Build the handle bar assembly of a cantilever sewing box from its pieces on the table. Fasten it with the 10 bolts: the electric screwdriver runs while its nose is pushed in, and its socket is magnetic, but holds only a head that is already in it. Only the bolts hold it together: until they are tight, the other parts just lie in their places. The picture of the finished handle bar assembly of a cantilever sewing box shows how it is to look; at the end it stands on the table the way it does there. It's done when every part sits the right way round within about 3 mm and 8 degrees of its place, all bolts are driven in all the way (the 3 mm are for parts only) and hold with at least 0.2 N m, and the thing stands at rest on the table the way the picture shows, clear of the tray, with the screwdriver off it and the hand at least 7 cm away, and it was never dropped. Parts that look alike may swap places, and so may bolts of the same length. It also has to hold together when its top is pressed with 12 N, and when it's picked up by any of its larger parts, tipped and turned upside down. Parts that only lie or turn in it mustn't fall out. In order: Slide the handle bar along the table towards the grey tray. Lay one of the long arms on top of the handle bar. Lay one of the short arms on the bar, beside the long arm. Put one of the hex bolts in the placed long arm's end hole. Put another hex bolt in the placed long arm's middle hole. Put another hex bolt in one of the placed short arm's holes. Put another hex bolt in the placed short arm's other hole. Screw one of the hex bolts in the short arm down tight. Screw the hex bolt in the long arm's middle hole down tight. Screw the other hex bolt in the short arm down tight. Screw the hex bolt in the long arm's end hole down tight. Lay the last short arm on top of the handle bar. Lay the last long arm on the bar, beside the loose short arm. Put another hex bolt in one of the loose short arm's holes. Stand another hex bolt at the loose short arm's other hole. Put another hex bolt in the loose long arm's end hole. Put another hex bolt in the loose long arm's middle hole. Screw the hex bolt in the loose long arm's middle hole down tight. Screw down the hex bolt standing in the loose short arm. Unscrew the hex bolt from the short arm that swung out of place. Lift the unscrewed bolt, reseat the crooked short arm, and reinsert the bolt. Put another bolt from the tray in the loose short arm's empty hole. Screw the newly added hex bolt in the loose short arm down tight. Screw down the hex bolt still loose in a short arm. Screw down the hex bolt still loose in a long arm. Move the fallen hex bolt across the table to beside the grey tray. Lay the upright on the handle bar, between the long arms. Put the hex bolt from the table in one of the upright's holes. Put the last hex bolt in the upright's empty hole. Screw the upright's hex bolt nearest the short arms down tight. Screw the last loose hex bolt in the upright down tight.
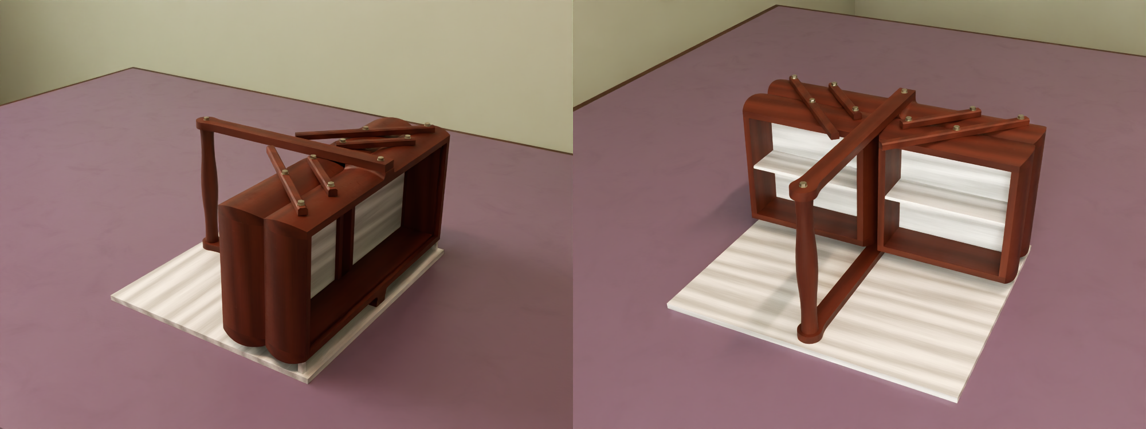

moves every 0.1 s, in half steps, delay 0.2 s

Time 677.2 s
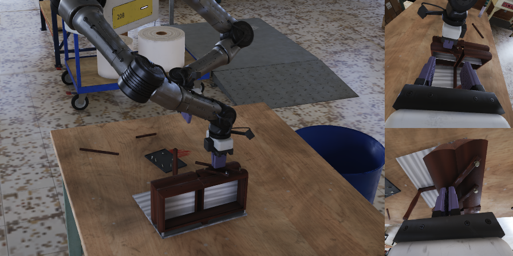C527 R530749665501600496542495409005e472657630 L513723703543538418411499454054e549681797

hold
hold
hold
hold
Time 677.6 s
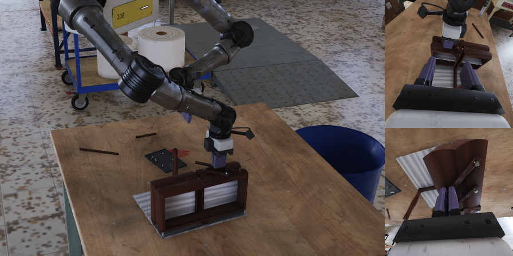C527 R530749665501600496542495409005e472657630 L513723703543538418411499454054e549681797

hold
hold
hold
hold
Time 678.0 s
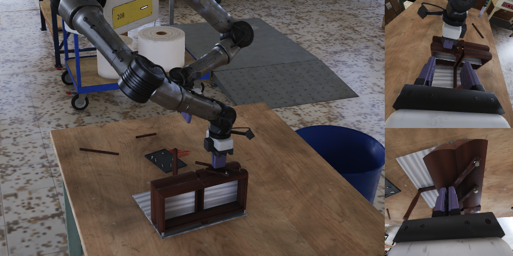C527 R530749665501600496541495409005e472657630 L513723703543538418411499454054e549681797

hold
R499502502 L498506487500490500500
R499506502 L497520455500468500500
R499510502 L493532427500450500500
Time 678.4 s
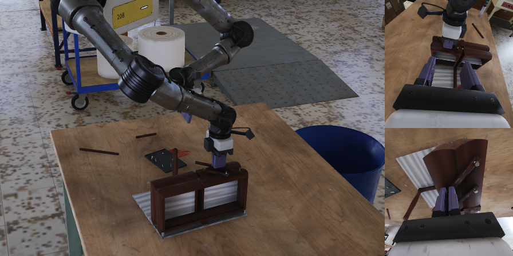C527 R530749665501600495541495409005e472657630 L513724701548538421414499448054e548683796

R499516502 L488538420500444500500
R496520502 L488536428500446500500
R496526502 L488530444500454500500
R496530502500514500500 L488522460500464500500
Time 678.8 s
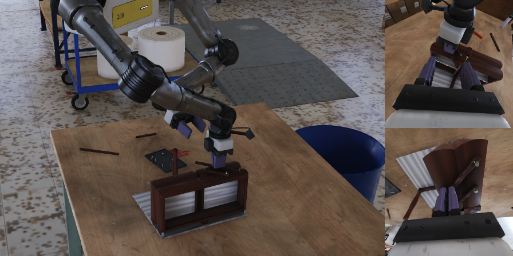C527 R530749665501600496541495409005e472657630 L510731684575537445441499419054e529697776

R496530502500544500500 L490514475502476501500
R496532502500572500500 L496506486502486501500
R496532499500586500500 L500502497
R496532499500586500500
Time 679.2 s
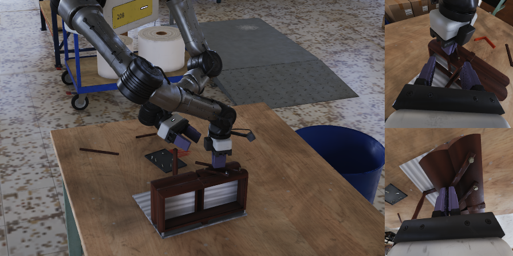C527 R529749666500600496506496400005e471659630 L509734678582538457454499411054e518700766

R494532500500576500500e492526509
R493532499500558500500
R493532499500538500500
R493532499499522502500
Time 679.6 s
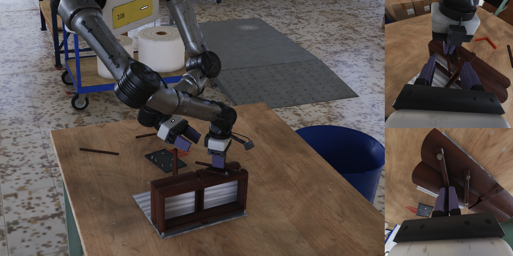C527 R529749666498600497461496408005e469662630 L509734678582538457454499411054e518701766

R493532499499510502500
hold
hold
hold
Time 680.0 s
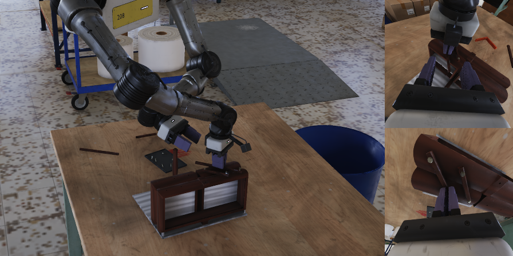C527 R529749666498600497452496412005e469662630 L509734678582538457454499411054e518701766

hold
R492532501 L503502500
R492536501 L511506496
R489536501 L522510490e512492492
R487538502 L530512487
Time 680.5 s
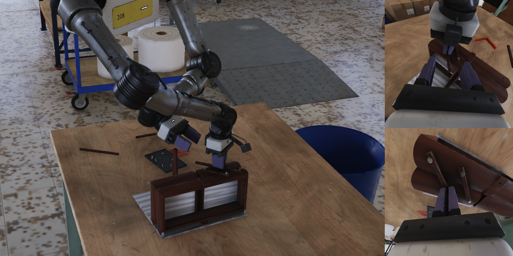C527 R529749666498600497452496412005e469662630 L510734678582538457454499411054e518700765

R487540502 L534514485
L532516485500500500500
L532516485
L530516484
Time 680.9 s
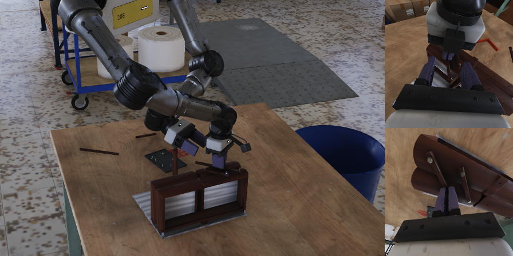C527 R529749666498600497452496412005e469663630 L517737674582538457454499411054e520699763

L526516488
L518512492
L511508496
L508506499500500500460
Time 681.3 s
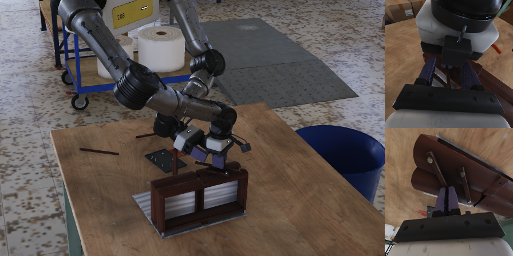C527 R529749666498600497452496412005e468663630 L524740670582537457454499411054e521698761

L504504501500500500460
L503502503500500500460
L500500503500500500460
L499502504500500500461
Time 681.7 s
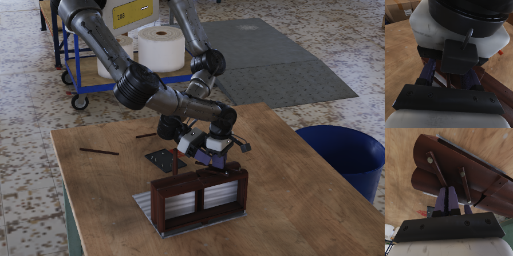C527 R529749666498600497452496412005e469663630 L526741669582537457454499411043e521697761

hold
hold
hold
hold
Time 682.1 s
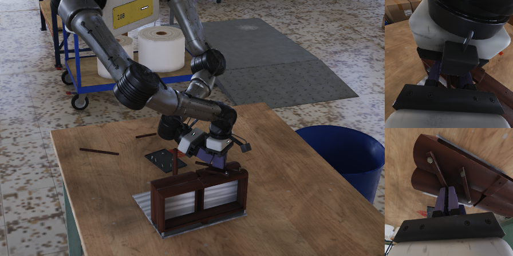C527 R529749666498600497452496412004e469663630 L526741669582537457454499411032e522697761

hold
hold
hold
hold
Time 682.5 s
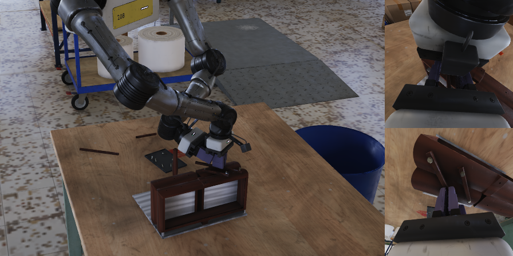C527 R529749666498600497452496412004e469663630 L526741669582537457454499411032e522697761

hold
hold
hold
hold
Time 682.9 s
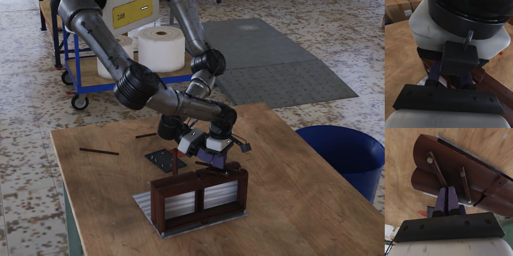C527 R529749666498600497452496412004e469663630 L526741669582537457454499411032e522697761

R485542502
R483542504
hold
hold
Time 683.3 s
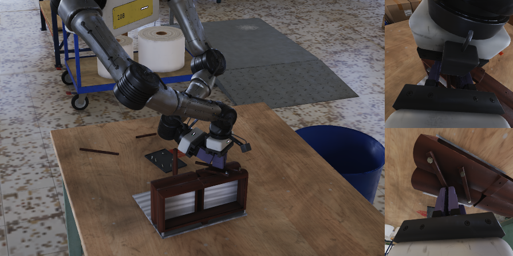C527 R529749666498600497452496412004e468663630 L526741669582537457454499411032e521697761

R483544504
hold
hold
R483544504500510500500 L499502504500510500500
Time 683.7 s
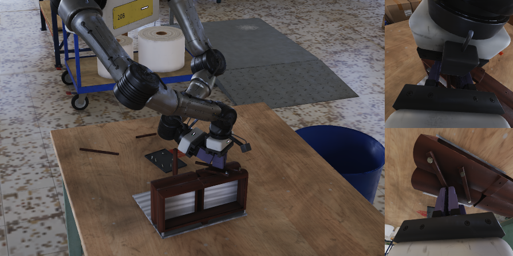C527 R529749666498600497452496412004e468663630 L526741669583537457454499411032e521697761

R482542503500524500500 L499502504500526500500
R480542504499534502500 L500502506502536501500
R480542504500536503500 L500502506502538501500
R482542505502538501500 L500502506502538501500
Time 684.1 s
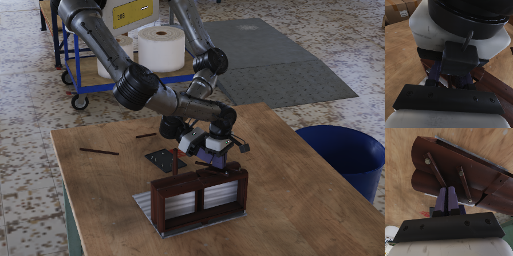C527 R529749666498600497439496421004e468664630 L526741670575537445441499419032e527696765

R482542505502538501500 L500502506500538500500e551472527
R482542505500538503500 L502502504500538500500
R482542505500538503500 L502502504502538501500
R482542505502538501500 L502502504502538501500
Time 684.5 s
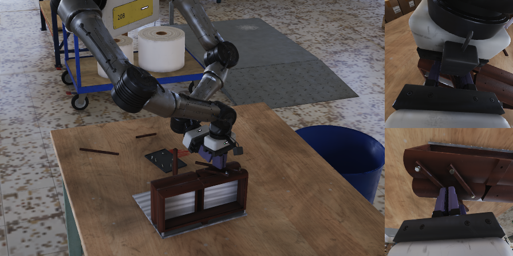C527 R529749667497600498422496437004e466666631 L527741671560537429424500436032e537690771

R482542505502538501500 L500502503500538500500
R482542505502538501500 L500502503499538502500
R480542504502538501500 L502502501499540502500
R482542505502538501500e492522512 L502502501499538502500
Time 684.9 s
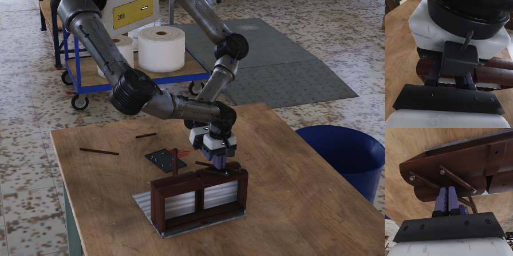C527 R529749667497600499408497461005e465668631 L528741672538537415409500459032e545684776

R482542505502538501500 L502500501499538502500
R482542505502538501500 L502500501500538500500
R483542507502538501500 L502500501499538502500
R483542507502532501500 L502498501499534502500e501502517
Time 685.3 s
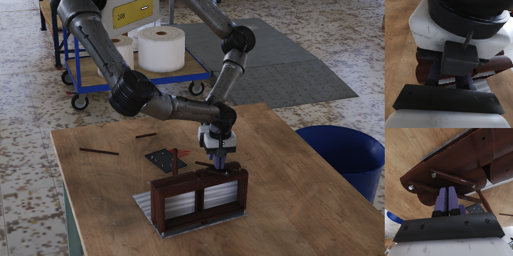C527 R529749668496600500400496492005e464669631 L530741672509537408401500490032e550680779

R482542508502526501500 L502500501500526500500e498504511
R483542507502522501500 L502500501500522500500e507490495
R483542507502524501500 L500500500500522500500
R483542507502530501500 L501500498500528500500
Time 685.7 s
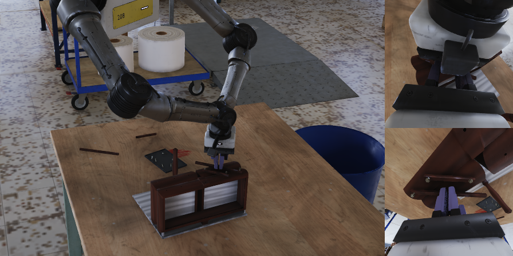C527 R529749668496600501401496512004e463670632 L530741672491537408400500510032e551679781

R485544508502530501500 L501500498502530501500
R485544508500518503500 L500500500502518501500
hold
L499500502500502500500
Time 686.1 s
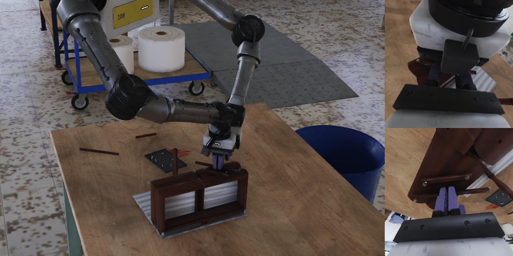C527 R529749668497600503405496531004e462672632 L531741672473537411404499529032e557666768

hold
hold
L499500502500500500522
hold
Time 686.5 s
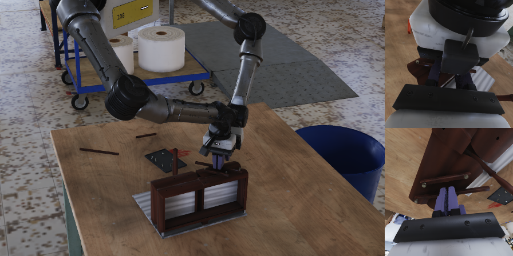C527 R529749668497600503405496532004e462672632 L531741672472537411405500530032e558665768

hold
hold
hold
hold
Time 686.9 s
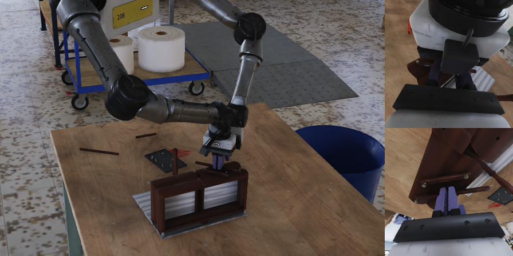C527 R529749668497600503405497532004e462672632 L532740671472537411405500530045e558665767

hold
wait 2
R486540507 L498498511
R486536507 L503494518
R489530506 L506490529
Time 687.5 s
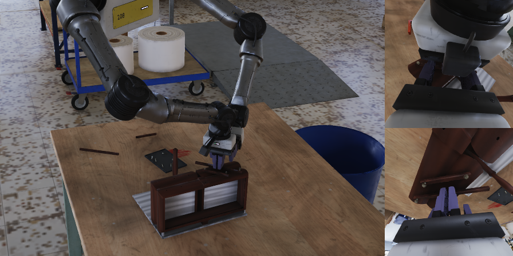C527 R529749668497600503405497531004e462672632 L532741671472537411405500530054e558665768

R489524506 L508484539
R492518506 L511480545
R495514506499500502515 L514478547
R496508505499500502508 L511480545
